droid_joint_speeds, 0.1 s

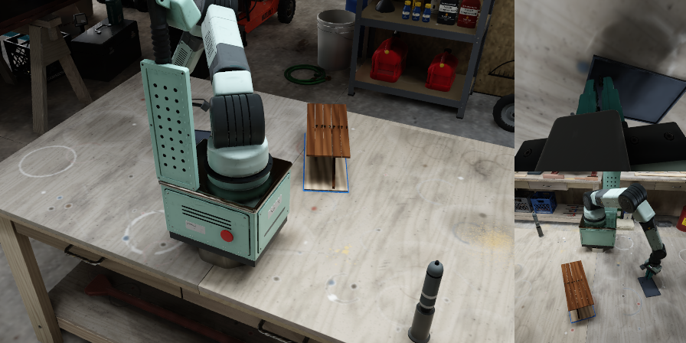R joints -35 62 23 96 -45 31 -46, 319 356 32, 2 -2 -100, 74 68 0, 10. Camera -927 -554 1003, 72 37 -58, 45 -89 -1

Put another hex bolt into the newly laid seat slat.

[0.04, 0.01, -0.01, 0.00, 0.00, -0.02, -0.01, 0.89]
